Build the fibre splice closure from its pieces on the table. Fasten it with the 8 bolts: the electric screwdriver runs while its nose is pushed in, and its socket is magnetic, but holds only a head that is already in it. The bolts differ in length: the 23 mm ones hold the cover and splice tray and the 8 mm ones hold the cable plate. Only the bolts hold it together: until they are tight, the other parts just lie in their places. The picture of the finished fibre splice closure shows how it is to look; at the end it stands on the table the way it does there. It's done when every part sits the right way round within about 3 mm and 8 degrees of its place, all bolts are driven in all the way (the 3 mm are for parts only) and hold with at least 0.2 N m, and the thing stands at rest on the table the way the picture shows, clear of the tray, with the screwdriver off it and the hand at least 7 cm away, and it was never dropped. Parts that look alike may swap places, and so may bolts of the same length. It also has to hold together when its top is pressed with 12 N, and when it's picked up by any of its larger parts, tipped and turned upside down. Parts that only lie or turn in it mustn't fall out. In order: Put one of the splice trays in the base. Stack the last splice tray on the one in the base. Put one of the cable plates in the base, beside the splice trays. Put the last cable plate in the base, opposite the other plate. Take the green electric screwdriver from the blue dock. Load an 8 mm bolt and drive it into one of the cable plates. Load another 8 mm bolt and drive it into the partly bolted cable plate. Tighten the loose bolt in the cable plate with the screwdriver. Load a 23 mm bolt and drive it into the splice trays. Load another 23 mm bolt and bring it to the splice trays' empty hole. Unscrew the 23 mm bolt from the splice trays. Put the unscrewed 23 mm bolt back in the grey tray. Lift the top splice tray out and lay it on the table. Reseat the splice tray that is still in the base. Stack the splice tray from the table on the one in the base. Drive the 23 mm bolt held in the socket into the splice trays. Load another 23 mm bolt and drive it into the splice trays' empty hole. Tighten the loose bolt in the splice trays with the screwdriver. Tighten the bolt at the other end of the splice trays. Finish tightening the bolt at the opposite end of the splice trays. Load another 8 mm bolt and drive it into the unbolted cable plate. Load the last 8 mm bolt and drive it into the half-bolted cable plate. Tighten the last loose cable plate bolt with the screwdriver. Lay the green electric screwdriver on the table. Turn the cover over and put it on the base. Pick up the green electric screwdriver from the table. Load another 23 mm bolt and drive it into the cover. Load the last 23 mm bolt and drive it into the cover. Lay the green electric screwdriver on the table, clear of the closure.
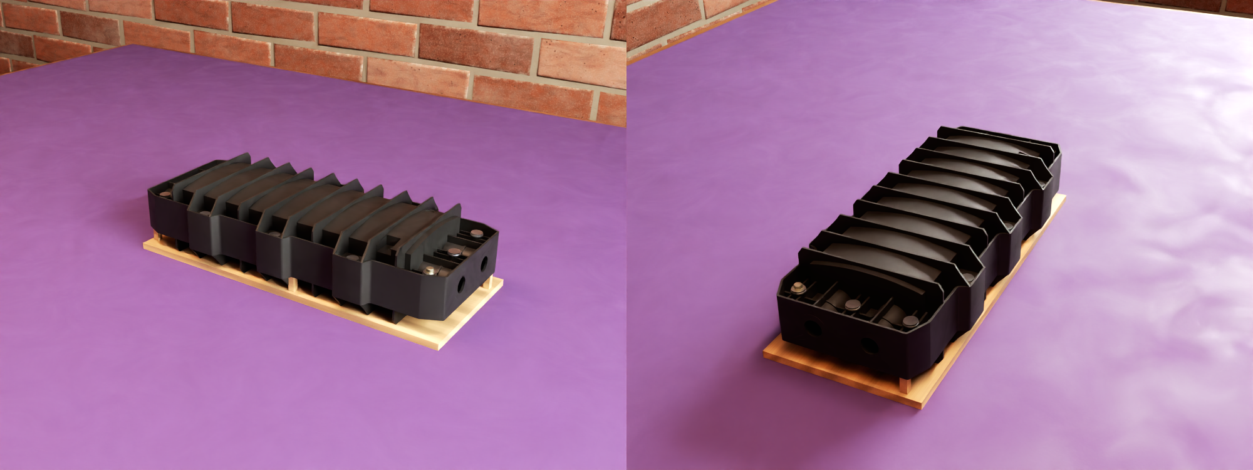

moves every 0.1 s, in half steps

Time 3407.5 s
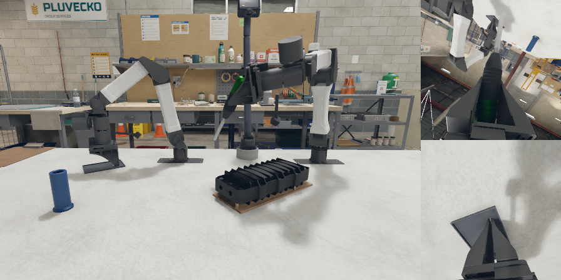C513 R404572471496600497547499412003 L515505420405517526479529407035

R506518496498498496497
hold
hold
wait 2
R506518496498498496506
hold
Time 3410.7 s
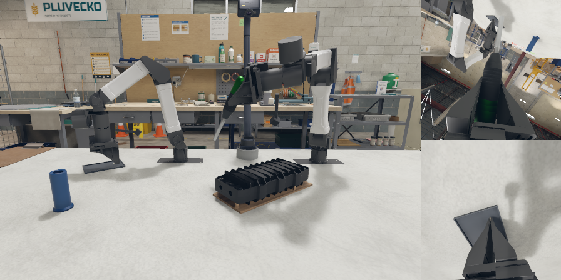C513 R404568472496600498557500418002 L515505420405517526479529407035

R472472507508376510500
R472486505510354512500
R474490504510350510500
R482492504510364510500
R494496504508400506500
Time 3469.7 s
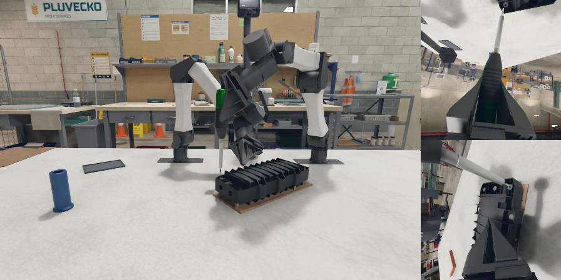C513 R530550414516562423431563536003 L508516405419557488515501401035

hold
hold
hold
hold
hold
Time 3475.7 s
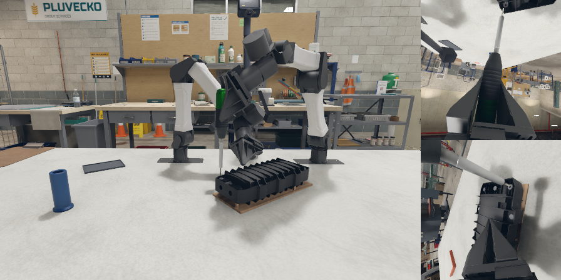C513 R530550414516561423431563536003 L508516405419557488515501401035

hold
hold
hold
hold
hold
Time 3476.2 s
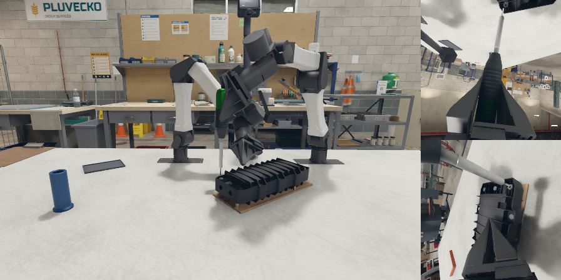C513 R530550414516561423431563536003 L508516405419557488515501401035

hold
hold
hold
hold
hold
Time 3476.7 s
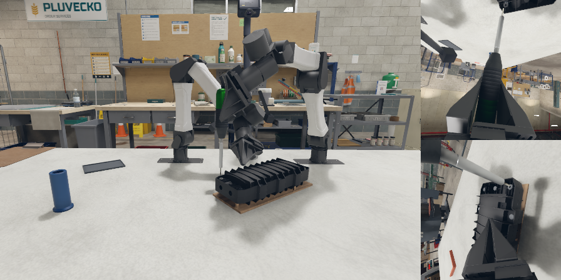C513 R530550414516561423431563536003 L508516405419557488515501401035

hold
hold
hold
hold
hold
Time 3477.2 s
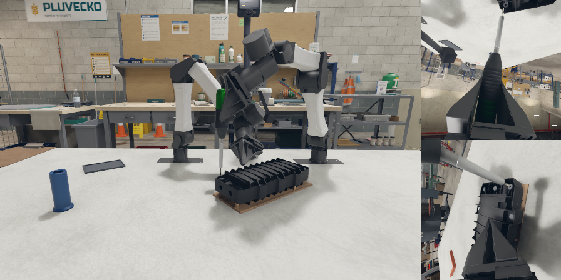C513 R530550414516561423431563536003 L508516405419557488515501401035

hold
hold
hold
hold
hold
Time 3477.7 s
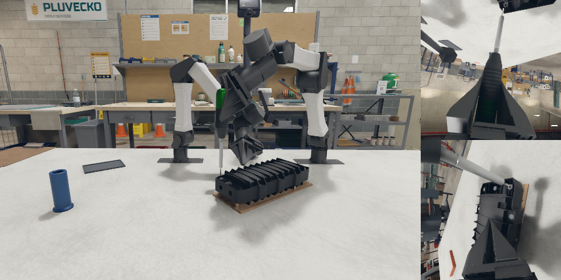C513 R530550414516561423431563536003 L508516405419557488515501401035

hold
L492414488476500522500
L494428484476500516500
L494434482
L490434486478504518500
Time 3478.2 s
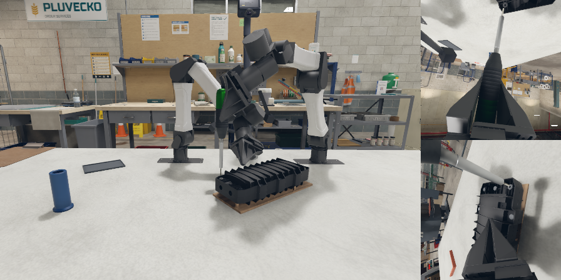C513 R530550414516561423431563536003 L508517404419558488515501401035

L486432490
L486430492480506520500
hold
hold
hold
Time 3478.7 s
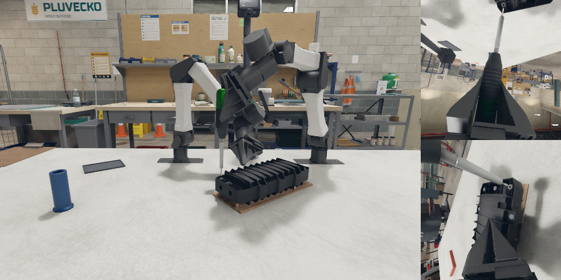C513 R530550414516561423431563536003 L508517404419558488515500401035

L486430494
hold
hold
hold
hold
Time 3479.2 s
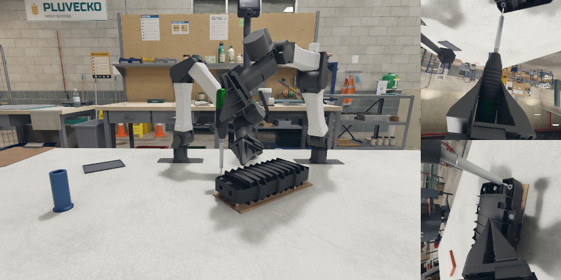C513 R530550414516561423431563536003 L508517404419558488515500401035

hold
hold
hold
hold
hold
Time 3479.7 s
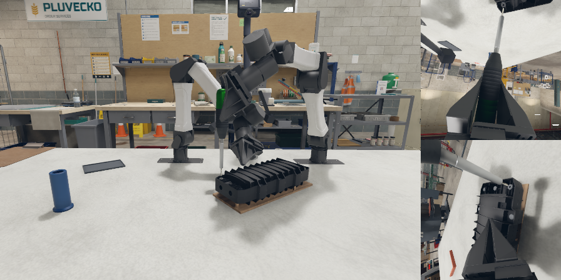C513 R530550414516561423431563536003 L508517404419558488515500401035

R477574528524494520500
hold
hold
hold
hold
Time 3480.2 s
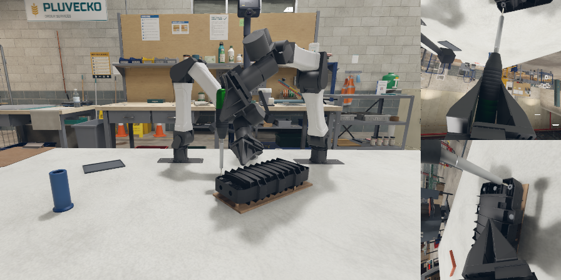C513 R530550414516561423431563536003 L508517404419558488515500401035

hold
hold
hold
hold
hold
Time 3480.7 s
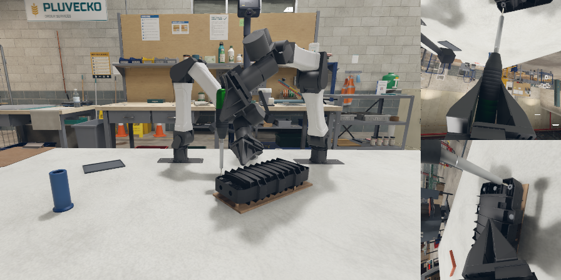C513 R530550414516561423431563536003 L508517404419558488515500401035

hold
hold
hold
hold
hold
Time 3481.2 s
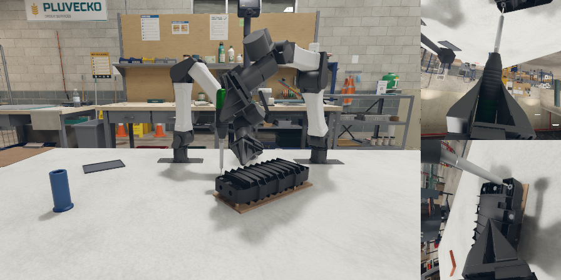C513 R530550414516561423431563536003 L508517404419558488515500401035

hold
hold
hold
hold
hold
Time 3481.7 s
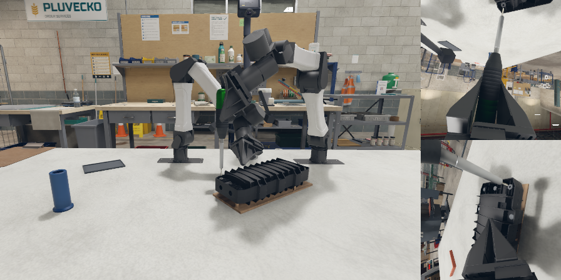C513 R530550414516561423431563536003 L508517404419558488515500401035

hold
L484436492484504518500
L480454490488504516500
L476472488490502514500
L474478486492502512500
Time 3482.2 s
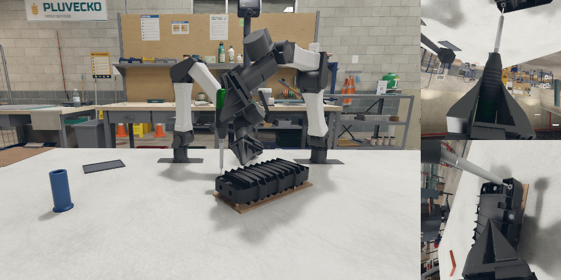C513 R530550414516561423431563536003 L508517404419558488515500401035

L474482486
hold
hold
hold
hold
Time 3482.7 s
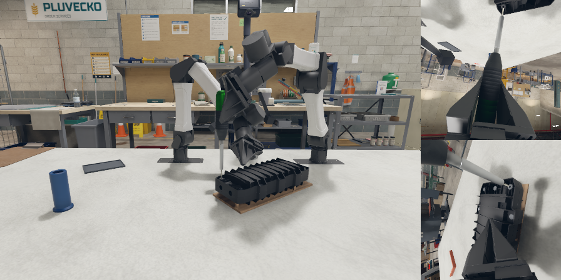C513 R530550414516561423431563536003 L508518404420559488515500401035

hold
hold
hold
hold
hold
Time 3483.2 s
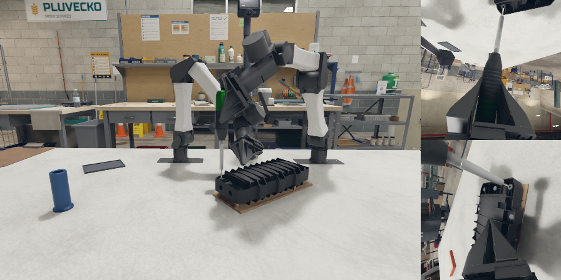C513 R530550414516561423431563536003 L508518404420559488515500401035

hold
hold
hold
hold
hold
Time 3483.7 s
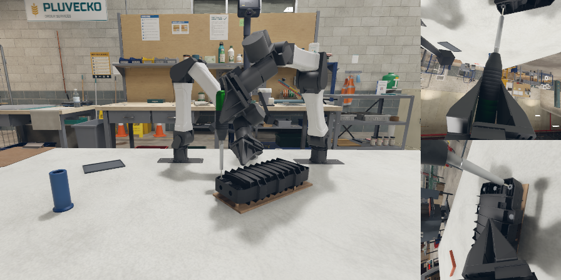C513 R530550414516561423431563536003 L508518404420559488515500401035

hold
hold
hold
hold
hold
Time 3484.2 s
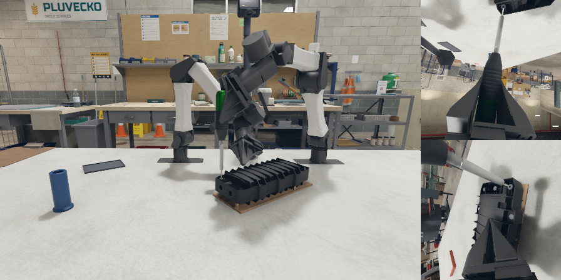C513 R530550414516561423431563536003 L508518404420559488515500401035

hold
hold
hold
hold
hold
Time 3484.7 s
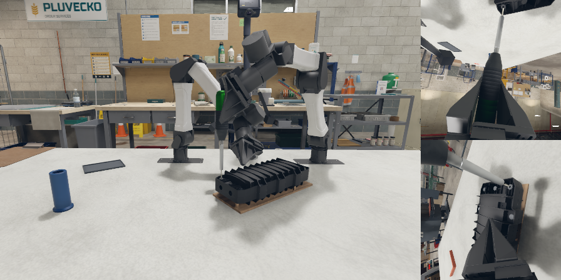C513 R530550414516561423431563536003 L508518404420559488515500401035

hold
hold
hold
hold
hold
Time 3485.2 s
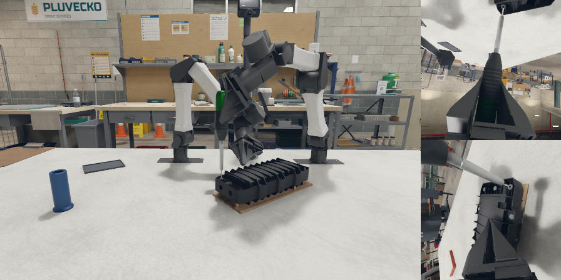C513 R530550414516561423431563536003 L508518404420559488515500401035

hold
hold
hold
hold
hold
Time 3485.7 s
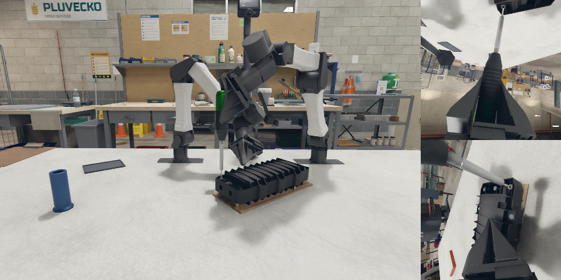C513 R530550414516561423431563536003 L508518404420559488515500401035

hold
hold
hold
hold
hold
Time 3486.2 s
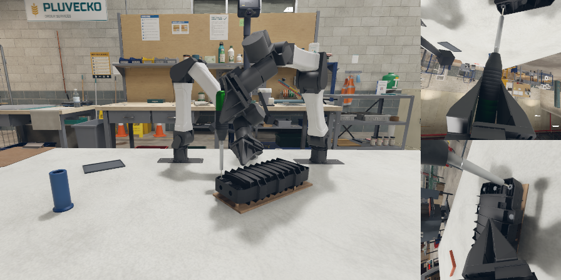C513 R530550414516561423431563536003 L508518404420559488515500401035

hold
hold
hold
hold
hold
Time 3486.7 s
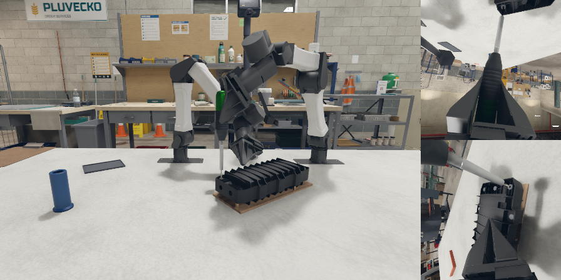C513 R530550414516561423431563536003 L508518404420559488515500401035

hold
hold
hold
hold
hold
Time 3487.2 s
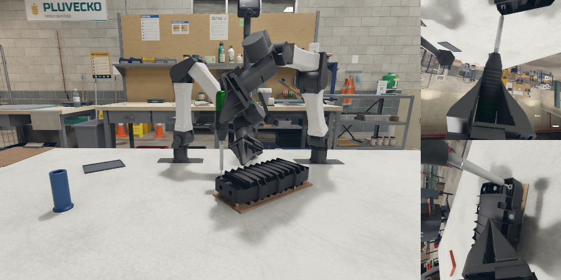C513 R530550414516561423431563536003 L508518404420559488515500401035

hold
hold
hold
hold
hold
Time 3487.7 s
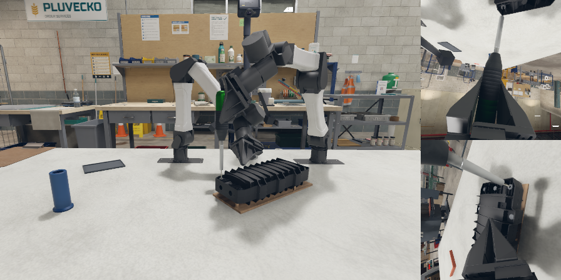C513 R530550414516561423431563536003 L508518404420559488515500401035

hold
hold
hold
hold
hold
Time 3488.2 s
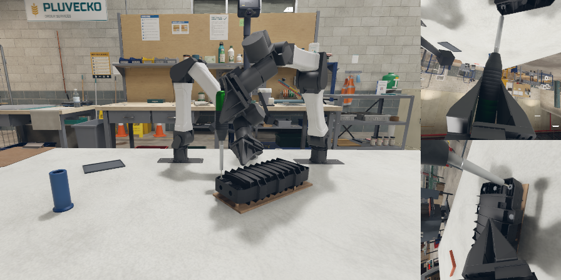C513 R530550414516561423431563536003 L508518404420559488515500401035

hold
hold
hold
L478464486
L482448490484504518500
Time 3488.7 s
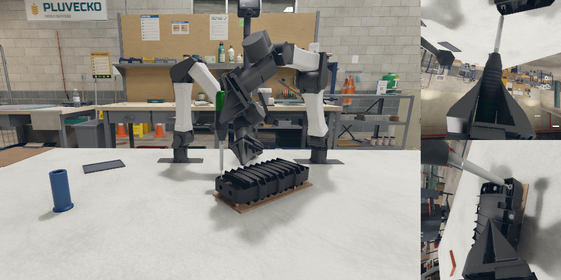C513 R530550414516561423431563536003 L508518404420559488515500401035

L484434494480506518500
L484430496482504520500
L484430496484504520500
hold
hold
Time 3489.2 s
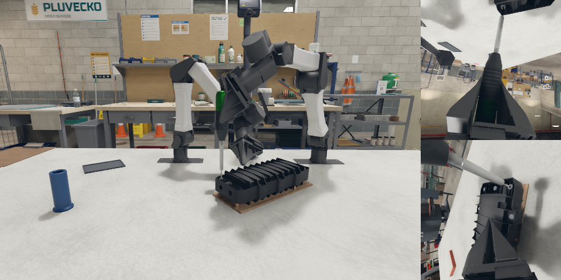C513 R530550414516561423431563536003 L508518404420559488514500401035

hold
hold
hold
hold
hold
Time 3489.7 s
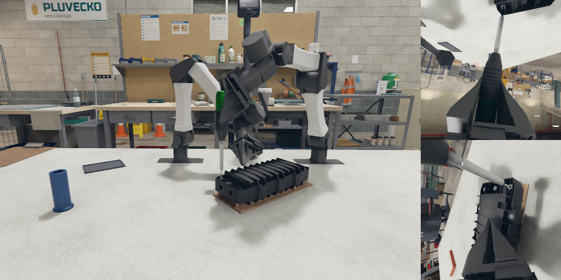C513 R530550414516561423431563536003 L508518404420558488514500401035

hold
hold
hold
hold
hold
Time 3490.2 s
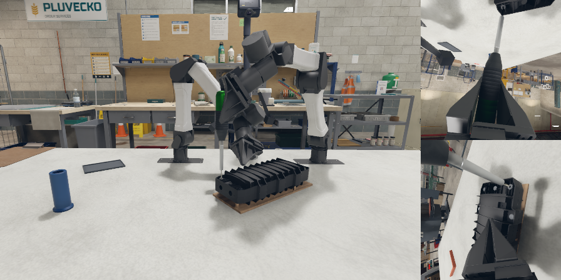C513 R530550414516561423431563536003 L508518404420558488514500401035

hold
hold
hold
hold
hold
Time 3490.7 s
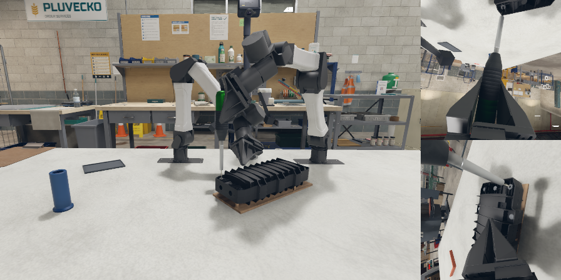C513 R530550414516561423431563536003 L508518404420558488514500401035

hold
hold
hold
hold
hold
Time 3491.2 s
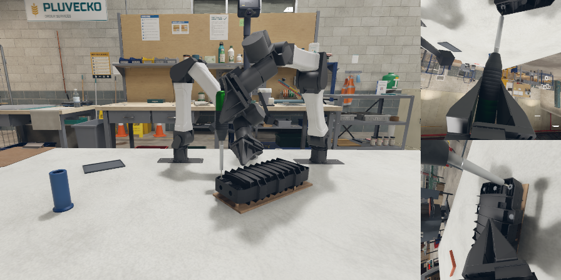C513 R530550414516561423431563536003 L508518404420558488514500401035

hold
hold
hold
hold
hold
